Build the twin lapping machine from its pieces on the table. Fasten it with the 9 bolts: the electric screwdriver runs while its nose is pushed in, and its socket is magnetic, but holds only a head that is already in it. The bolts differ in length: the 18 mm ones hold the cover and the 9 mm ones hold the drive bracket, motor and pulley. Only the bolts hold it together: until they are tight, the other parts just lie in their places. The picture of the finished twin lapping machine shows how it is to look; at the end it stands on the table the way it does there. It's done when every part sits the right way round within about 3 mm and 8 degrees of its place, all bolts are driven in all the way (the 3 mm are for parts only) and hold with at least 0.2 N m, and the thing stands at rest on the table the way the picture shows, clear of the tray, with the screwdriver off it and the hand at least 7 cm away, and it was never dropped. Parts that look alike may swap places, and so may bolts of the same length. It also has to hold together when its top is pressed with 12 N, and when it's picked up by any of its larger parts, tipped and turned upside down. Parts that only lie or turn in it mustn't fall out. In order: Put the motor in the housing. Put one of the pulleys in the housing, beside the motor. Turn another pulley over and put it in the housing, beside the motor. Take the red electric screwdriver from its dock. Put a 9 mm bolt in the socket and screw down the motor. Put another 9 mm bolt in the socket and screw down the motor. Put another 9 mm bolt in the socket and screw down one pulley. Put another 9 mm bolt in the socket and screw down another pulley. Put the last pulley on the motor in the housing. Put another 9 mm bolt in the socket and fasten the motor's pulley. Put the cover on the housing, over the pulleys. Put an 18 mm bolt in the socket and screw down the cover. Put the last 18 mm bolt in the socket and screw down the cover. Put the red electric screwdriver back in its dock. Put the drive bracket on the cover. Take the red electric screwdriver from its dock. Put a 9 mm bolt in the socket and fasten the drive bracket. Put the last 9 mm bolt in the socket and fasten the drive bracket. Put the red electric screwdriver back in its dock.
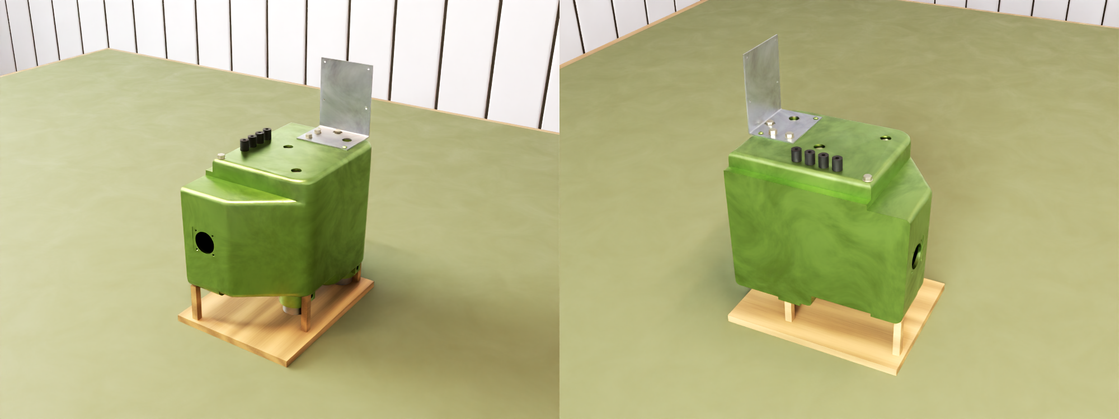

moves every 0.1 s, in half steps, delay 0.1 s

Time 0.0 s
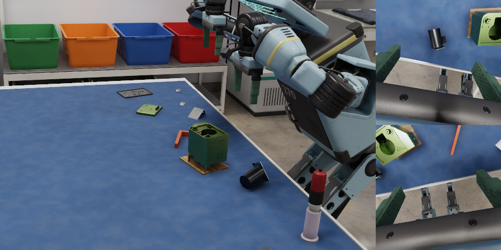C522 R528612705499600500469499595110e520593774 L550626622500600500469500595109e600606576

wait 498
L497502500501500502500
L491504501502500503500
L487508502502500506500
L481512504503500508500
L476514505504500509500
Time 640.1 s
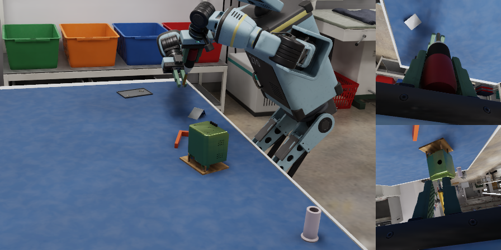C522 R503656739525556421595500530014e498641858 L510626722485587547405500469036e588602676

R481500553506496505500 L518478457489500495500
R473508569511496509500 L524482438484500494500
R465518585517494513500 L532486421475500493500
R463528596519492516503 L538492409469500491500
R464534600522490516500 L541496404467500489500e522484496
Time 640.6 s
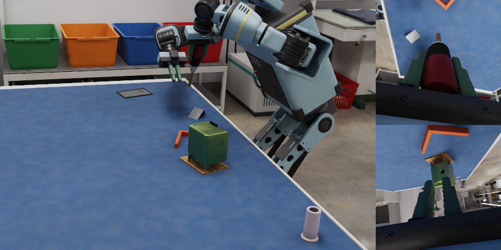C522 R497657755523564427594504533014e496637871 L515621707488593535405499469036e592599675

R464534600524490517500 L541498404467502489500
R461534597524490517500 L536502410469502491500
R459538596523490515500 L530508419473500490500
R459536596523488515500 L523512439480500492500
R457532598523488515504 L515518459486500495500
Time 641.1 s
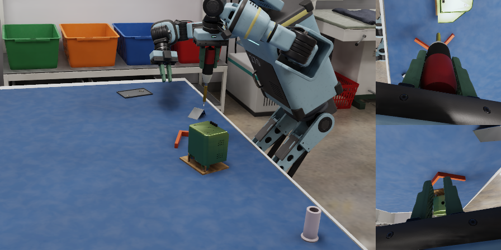C522 R486667783518581444590510543017e497634887 L525622682497600507405499470036e597597674

R460530598522488514500 L508518480492500499500
R464534600522488514500e511484546 L503514493497500500500
R464536600525488514500 L500506500e503496500
R461534600524488512500
R458532599524488512500
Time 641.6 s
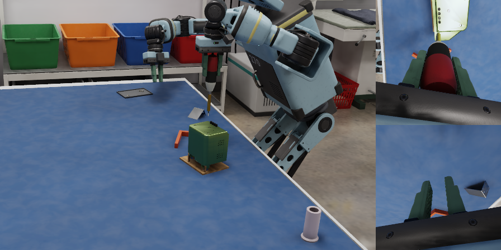C522 R475676811511593465582511556021e501630900 L527626677499600500405499470036e599599673

R458534599525488511505
R457532600525486511500
R458532602524486510500
R462534591523488508500 L501498502
R467536578520490508500
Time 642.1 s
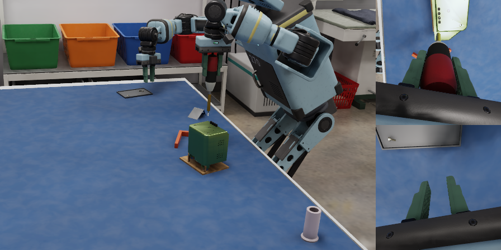C522 R464685839504599488574505568026e505629910 L527626677499600500405499470036e599598673

R476534559515492507500
R484532539511496505500
R492526520
R499518506
R500508500
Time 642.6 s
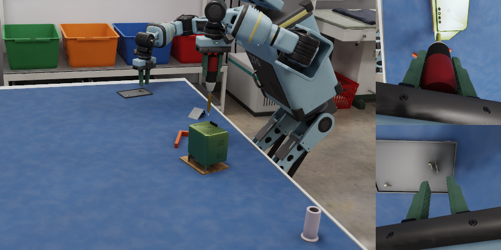C522 R458694853500600501569499572026e506631912 L527626677499600500405499470036e599598673

hold
R500500500
hold
hold
hold
R500500500
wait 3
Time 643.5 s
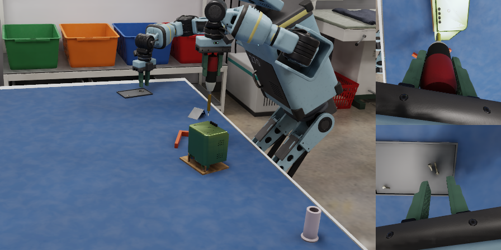C522 R458695853500600501569499572026e506631912 L527626677499600500405499470036e599598673

hold
hold
hold
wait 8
L500498500
L500502500
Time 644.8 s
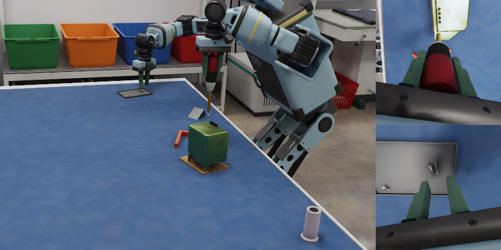C522 R458695853500600501569499572026e506631912 L527626677499600500405499470036e599598673

L500508500
L501510502
L501508502
L501506502
L501504502
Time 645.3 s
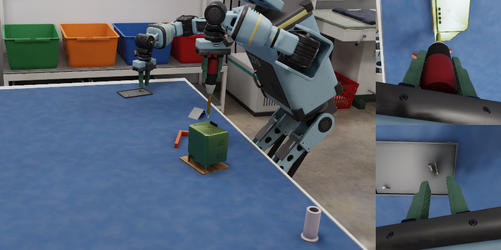C522 R458695853500600501569499572026e506631912 L527629677499600500405499470036e600599673

L502504499
L502502499
L501500502
hold
L500498500
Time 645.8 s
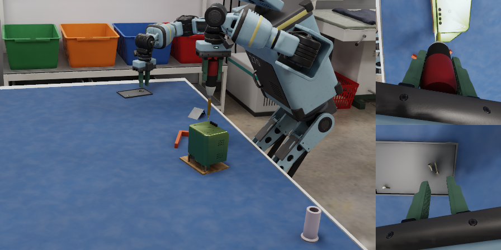C522 R458695853500600501569499572026e506631912 L527630677499600500405499470036e600600672

hold
L500498500
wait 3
L498502501
L498506501
L500508500
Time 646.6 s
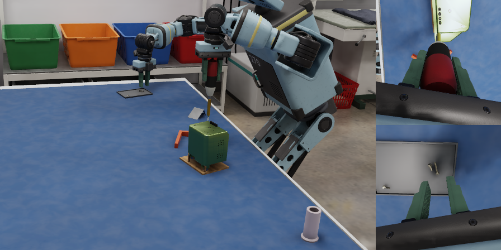C522 R458695853500600501569499572026e506631912 L527631677499600500405499470036e600600672

L500510500
L500512500
hold
hold
L500506500499500498500
